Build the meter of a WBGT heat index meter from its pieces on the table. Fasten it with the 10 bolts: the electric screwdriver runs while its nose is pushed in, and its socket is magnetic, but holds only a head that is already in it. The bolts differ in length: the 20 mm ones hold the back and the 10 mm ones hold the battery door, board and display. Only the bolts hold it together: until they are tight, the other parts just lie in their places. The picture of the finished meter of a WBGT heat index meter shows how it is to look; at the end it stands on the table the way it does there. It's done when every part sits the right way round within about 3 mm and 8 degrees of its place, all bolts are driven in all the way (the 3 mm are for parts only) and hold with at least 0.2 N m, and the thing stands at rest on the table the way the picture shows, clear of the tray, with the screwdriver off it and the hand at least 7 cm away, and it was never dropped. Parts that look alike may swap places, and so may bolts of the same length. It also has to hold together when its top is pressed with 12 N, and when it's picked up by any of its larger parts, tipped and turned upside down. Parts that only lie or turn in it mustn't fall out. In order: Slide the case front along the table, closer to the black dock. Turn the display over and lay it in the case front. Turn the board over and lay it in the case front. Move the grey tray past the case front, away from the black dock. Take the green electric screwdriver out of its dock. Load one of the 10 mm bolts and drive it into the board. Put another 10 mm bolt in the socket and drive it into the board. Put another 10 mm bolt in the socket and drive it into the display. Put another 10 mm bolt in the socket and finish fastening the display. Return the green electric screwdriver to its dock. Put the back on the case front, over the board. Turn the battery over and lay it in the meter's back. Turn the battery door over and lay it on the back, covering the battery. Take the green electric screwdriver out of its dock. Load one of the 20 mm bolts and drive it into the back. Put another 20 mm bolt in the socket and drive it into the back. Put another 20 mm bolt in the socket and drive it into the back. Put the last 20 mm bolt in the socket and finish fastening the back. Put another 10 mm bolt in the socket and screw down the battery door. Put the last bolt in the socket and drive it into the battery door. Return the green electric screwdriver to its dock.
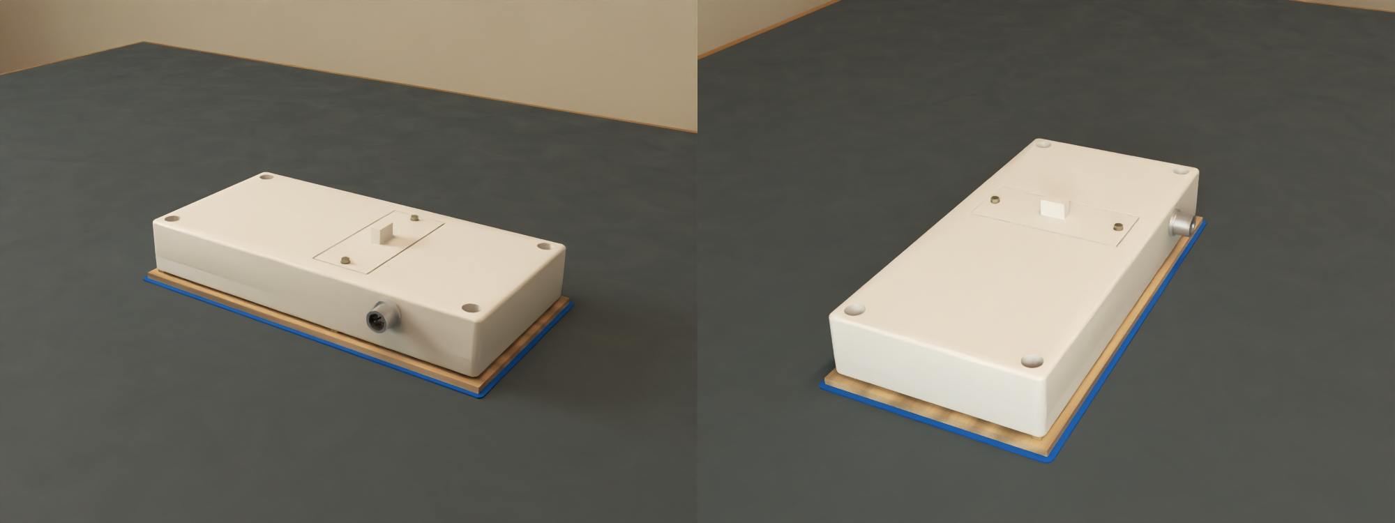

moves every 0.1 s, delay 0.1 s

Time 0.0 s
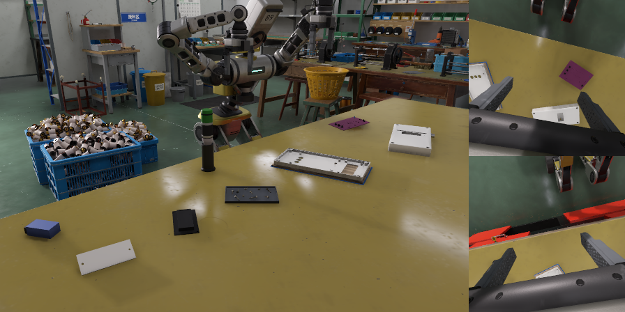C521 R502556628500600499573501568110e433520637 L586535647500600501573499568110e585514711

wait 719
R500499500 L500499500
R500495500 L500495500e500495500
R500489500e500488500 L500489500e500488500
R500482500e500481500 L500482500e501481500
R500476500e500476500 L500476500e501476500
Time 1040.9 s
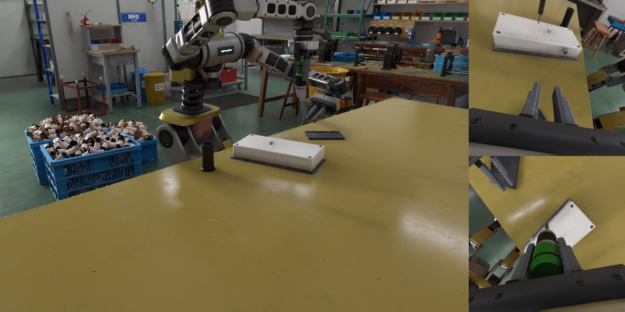C521 R556554576501600501546500411037e488496550 L575600616437555445429490570017e573566709

R501504449 L529507522525499480500
R501504448 L527508520523496479500
R502503449 L524511518522493479500
R503504451 L521514515521491479496
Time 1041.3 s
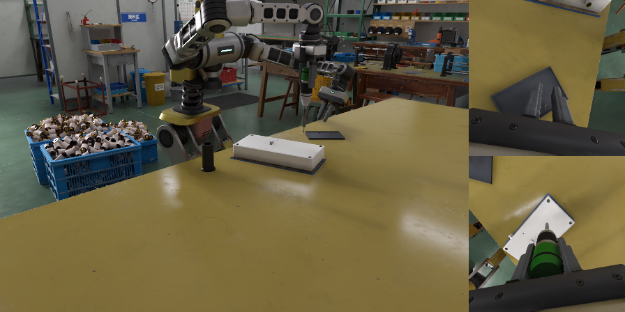C521 R557556554501600501546500411037e484501544 L588603626458586471425485564017e577555706

R502508459 L517518511518491479500
R501512469 L513519508515491480500
R500513482 L508516505510493485500
R500512492 L504511503506495490500
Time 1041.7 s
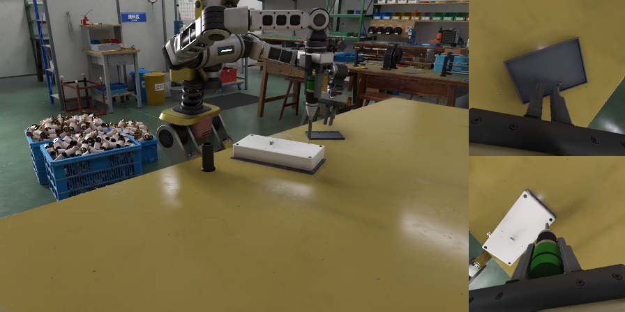C521 R558560536501600501546500411037e485507541 L596611632490599494413494549013e579552704

R500507498 L501506502503497495500
R500502500
hold
hold
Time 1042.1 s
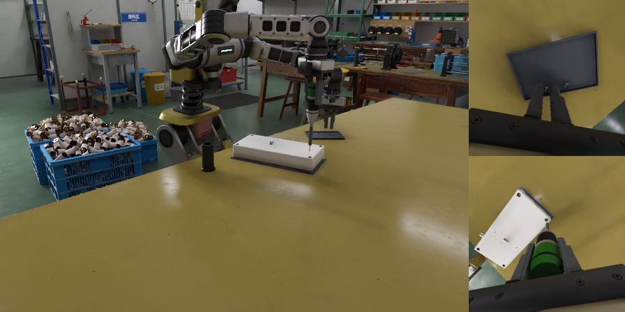C521 R558564534501600500546500411037e485509540 L597614633499600499411500545013e579553703

hold
hold
hold
L500500500
hold
hold
hold
hold
hold
hold
hold
L500500500
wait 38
R500500500
R501506501
R502511502
R502513501e502502500
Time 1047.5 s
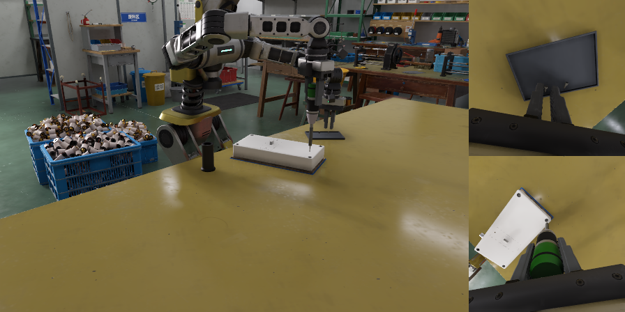C521 R558565534502600500546500411037e485509540 L597614633499600499411500545013e579553702

R501511501
R500508501
R500506500
R500504500
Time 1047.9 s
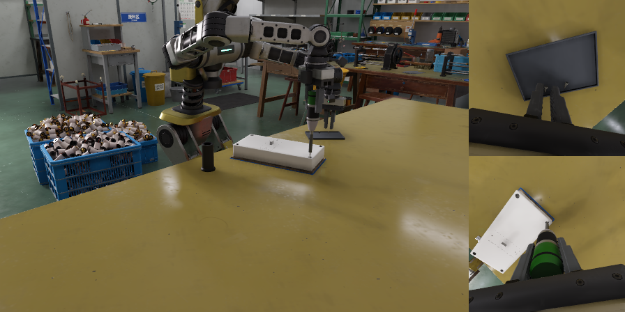C521 R559570534502600500546500411037e486511540 L597614633499600499411500545013e579552702

R500502500
R500501500
R500501500
hold
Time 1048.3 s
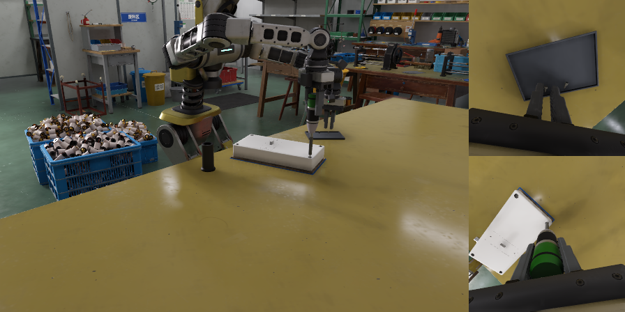C521 R559572534501600500546500411037e486511540 L597614633499600499411500545013e579552702

hold
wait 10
R499500500
hold
R500500500
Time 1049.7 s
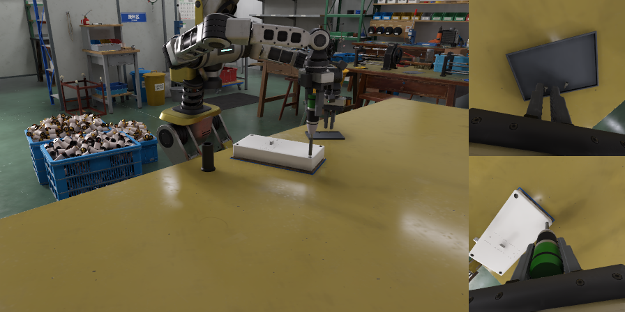C521 R559573534502600500546500411037e486512540 L597614633499600499411500545013e579552702

R500500500
R500501500
R500501500
R500501500
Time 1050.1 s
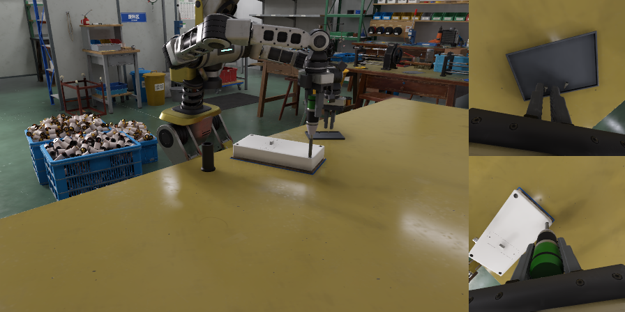C521 R559573534502600500546500411037e486512540 L597614633499600499411500545013e579552702

R500501501
hold
hold
hold
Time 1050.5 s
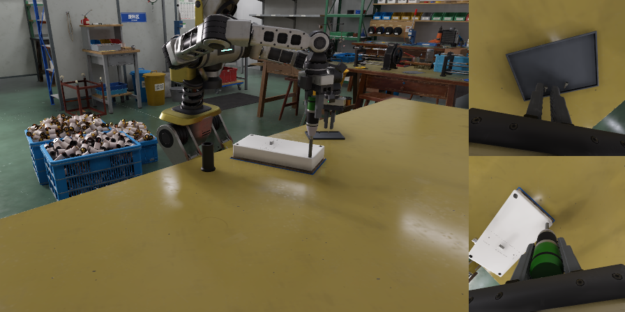C521 R559574534501600500546500411037e486512539 L597614633499600499411500545013e579552702

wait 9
R500499500
hold
R500500500
R500502500
R500502500
R499502500
R499501501
